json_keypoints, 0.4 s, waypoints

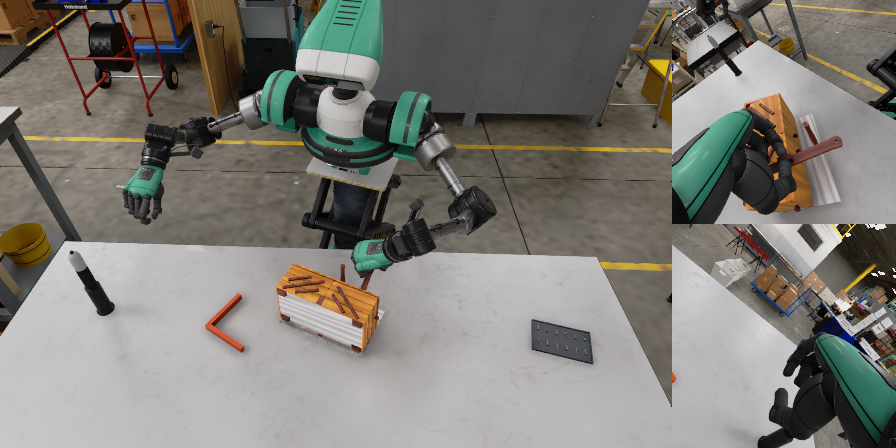R 609 -311 290, 37 2 -93, 90 25 36, 8, tips 18 31 107, 18 63 108, 7 44 74, -10 40 66, -21 39 60. L 491 230 217, -21 -2 -98, -11 99 0, 0, tips 18 -36 106, 19 -55 107, 7 -45 63, -10 -43 56, -22 -42 51. Base. Camera 1193 427 1053, -67 -28 -69, -37 93 -1
{"right": {"points": [564.6, -312.8, 401.7, 596.8, -314.3, 285.3, 621.5, -307.4, 295.3], "thumb": [17.8, 31.0, 106.5], "index": [18.2, 63.2, 108.0], "middle": [6.7, 43.7, 74.1], "ring": [-9.6, 39.8, 66.1], "little": [-20.9, 39.3, 59.9]}, "left": {"points": [516.1, 232.3, 334.1, 489.8, 239.7, 216.8, 491.9, 219.8, 216.8], "thumb": [17.7, -36.4, 106.2], "index": [19.1, -55.2, 107.4], "middle": [6.7, -44.6, 62.7], "ring": [-10.1, -43.0, 55.9], "little": [-21.6, -41.6, 51.2]}, "base": [0.0, 0.0, 0.000]}

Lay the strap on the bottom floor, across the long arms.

{"right": {"points": [563.4, -311.7, 402.7, 595.8, -313.4, 286.3, 620.5, -306.4, 296.3], "thumb": [17.8, 30.8, 106.6], "index": [18.2, 62.8, 108.1], "middle": [6.7, 43.1, 73.6], "ring": [-9.6, 40.3, 65.7], "little": [-21.3, 39.4, 59.6]}, "left": {"points": [515.1, 233.4, 334.6, 489.0, 240.7, 217.2, 491.2, 220.8, 217.2], "thumb": [17.8, -39.6, 104.5], "index": [19.7, -50.5, 104.4], "middle": [6.7, -44.6, 62.6], "ring": [-10.3, -43.3, 55.7], "little": [-21.0, -41.1, 51.6]}, "base": [0.3, 4.7, -0.168]}
